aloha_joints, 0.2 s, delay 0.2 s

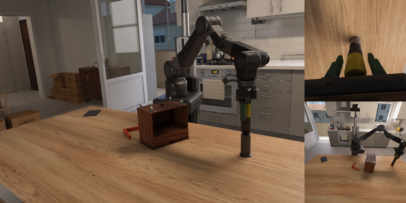R joints -51 63 45 0 73 -29, 538 499 176, -1 0 -100, -99 17 1, 58. Torso joints 495. Base. Camera 1608 633 503, -86 -45 -23, -45 89 -7
[-0.897, 1.093, 0.782, 0.000, 1.281, -0.503, 0.52, 0.495, 0.000, 0.000, 0.000]

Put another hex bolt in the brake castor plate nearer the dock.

[-0.897, 1.035, 0.746, 0.000, 1.375, -0.502, 0.52, 0.495, 0.000, 0.000, 0.000]
